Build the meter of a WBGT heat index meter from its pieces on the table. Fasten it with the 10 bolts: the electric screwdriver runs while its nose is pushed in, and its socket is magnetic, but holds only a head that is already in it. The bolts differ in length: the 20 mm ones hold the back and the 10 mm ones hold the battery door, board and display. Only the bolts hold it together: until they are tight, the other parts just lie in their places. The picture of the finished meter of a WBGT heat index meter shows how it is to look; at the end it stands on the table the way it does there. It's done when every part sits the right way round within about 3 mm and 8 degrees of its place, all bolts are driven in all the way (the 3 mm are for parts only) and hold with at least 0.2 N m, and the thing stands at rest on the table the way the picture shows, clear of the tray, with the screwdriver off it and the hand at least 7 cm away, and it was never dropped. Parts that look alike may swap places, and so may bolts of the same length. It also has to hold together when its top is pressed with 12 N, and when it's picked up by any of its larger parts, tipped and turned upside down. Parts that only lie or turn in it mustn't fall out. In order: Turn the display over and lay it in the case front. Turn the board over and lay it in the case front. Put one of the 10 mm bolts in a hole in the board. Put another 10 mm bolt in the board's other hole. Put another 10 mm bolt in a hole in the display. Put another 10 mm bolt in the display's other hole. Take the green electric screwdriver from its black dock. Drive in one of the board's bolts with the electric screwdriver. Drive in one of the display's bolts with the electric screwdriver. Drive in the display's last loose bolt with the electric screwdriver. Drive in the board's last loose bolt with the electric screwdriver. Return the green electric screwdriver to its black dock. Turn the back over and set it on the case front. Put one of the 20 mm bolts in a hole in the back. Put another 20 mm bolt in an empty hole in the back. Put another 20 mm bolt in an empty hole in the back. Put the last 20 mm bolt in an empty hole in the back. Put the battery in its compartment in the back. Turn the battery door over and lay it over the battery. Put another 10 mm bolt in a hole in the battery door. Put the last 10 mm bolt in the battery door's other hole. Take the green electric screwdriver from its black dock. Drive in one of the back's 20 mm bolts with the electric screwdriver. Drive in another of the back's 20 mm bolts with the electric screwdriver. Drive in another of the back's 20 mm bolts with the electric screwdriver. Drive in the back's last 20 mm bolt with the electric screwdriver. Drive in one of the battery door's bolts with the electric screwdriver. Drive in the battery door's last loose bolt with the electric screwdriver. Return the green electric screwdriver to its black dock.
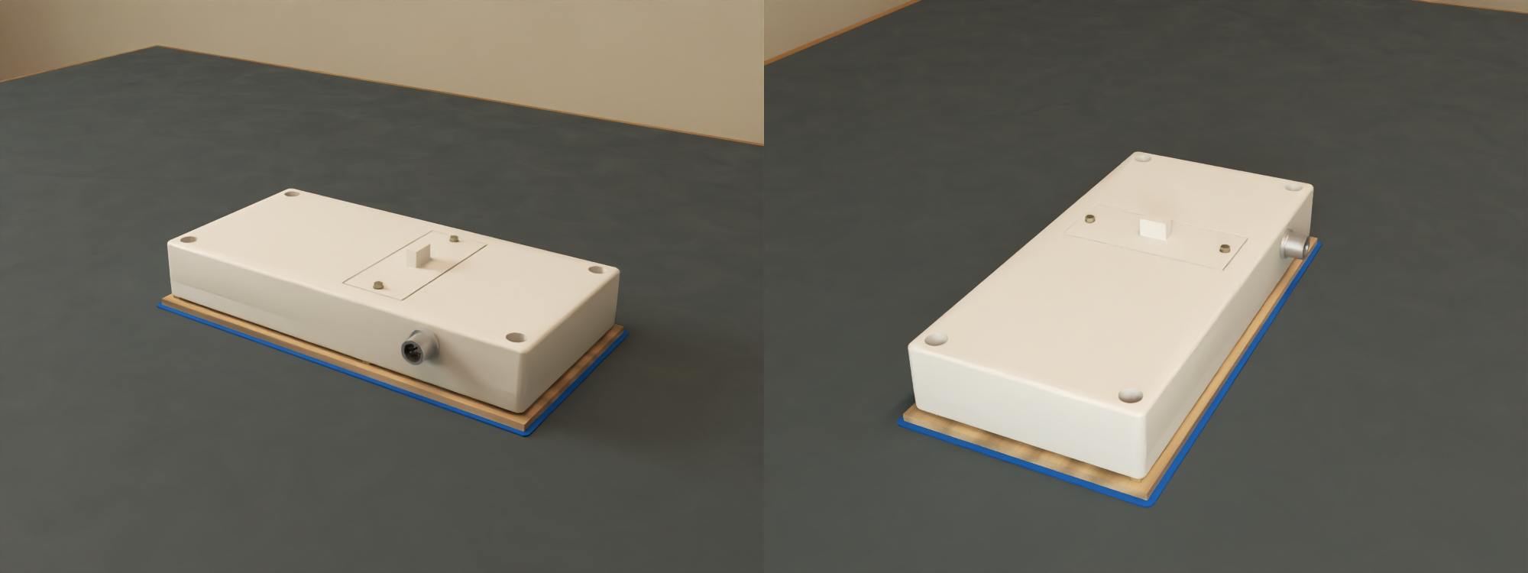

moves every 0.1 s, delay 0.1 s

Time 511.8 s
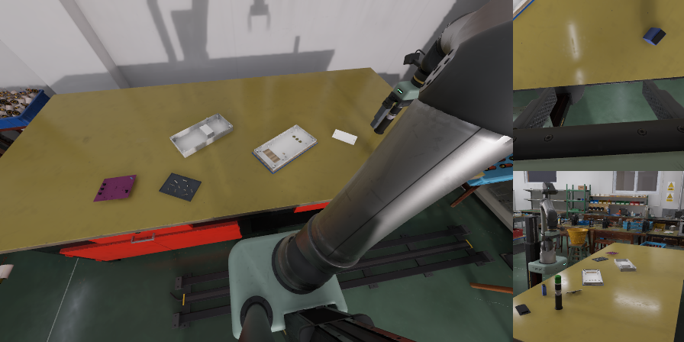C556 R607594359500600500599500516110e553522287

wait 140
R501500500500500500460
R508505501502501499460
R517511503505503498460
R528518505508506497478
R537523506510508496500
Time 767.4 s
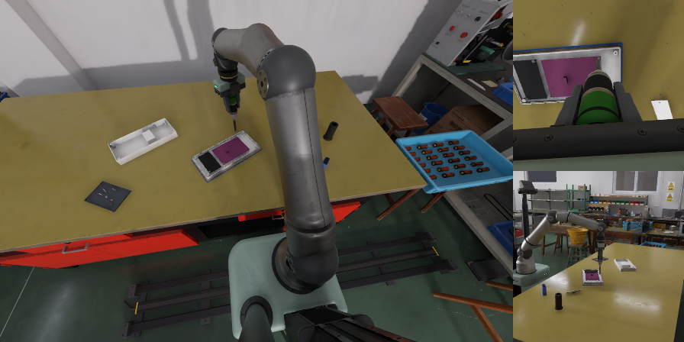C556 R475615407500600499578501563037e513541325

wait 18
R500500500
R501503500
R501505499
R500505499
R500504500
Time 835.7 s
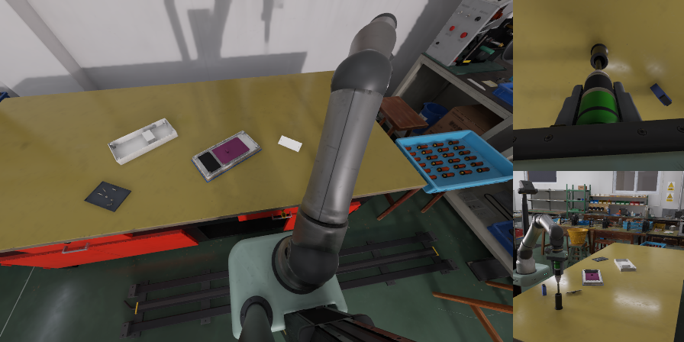C556 R592610410499600501529501404037e548545331

R499528500
R500525500
R501520500
R501516499
R500514499
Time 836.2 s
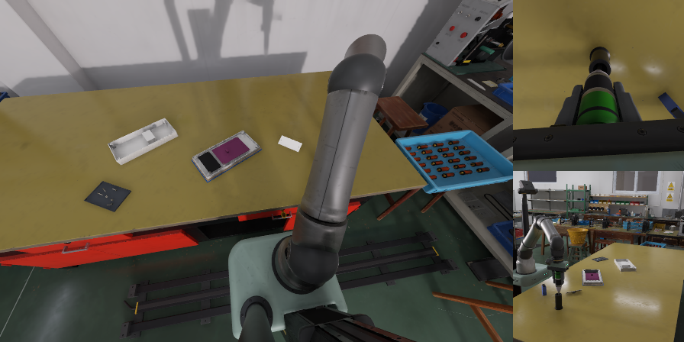C556 R592623410499600501529501404037e548547333

R500509500
hold
hold
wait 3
R500500500
R500502500
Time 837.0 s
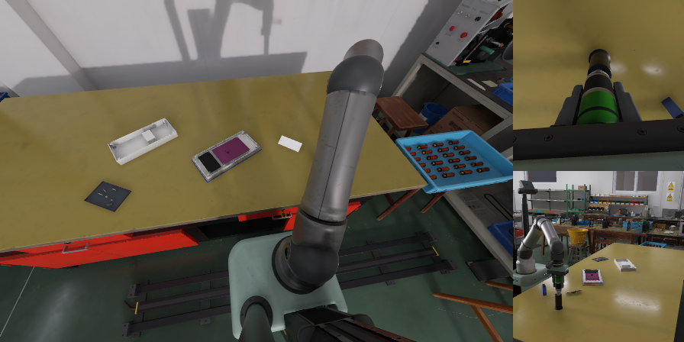C556 R592628410499600501529501404037e548548334

R500503500
R500504500
R500504500
R500503501500500500500
R500503501
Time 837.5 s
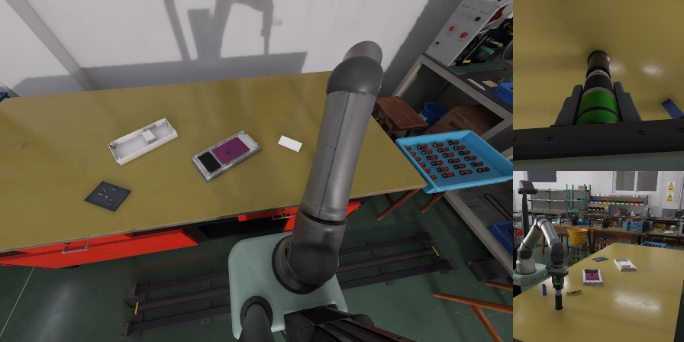C556 R592630410499600500529500404037e548549335

R500499500
R500499501
hold
hold
hold
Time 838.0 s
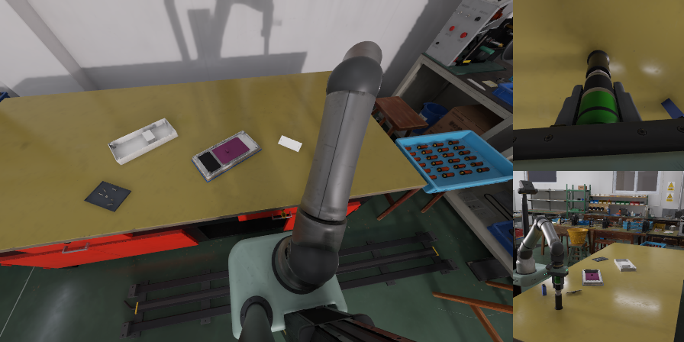C556 R592629410499600500529500404037e548549335

hold
hold
R500499501501500500519
R500500501
hold
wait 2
